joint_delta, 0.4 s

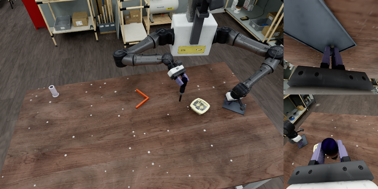R joints 83 57 -75 135 45 -54 -124, 493 -135 1028, 74 52 -43, 57 -82 0, 37. L joints 96 45 -117 105 102 -74 -119, 456 235 784, -26 -3 -97, 12 -99 0, 9. Torso joints 208. Base. Camera 1287 -385 1824, -66 -1 -75, 1 100 -2

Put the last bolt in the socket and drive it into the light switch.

R500501501500500500500490 L495500499501495505502491 B500500500
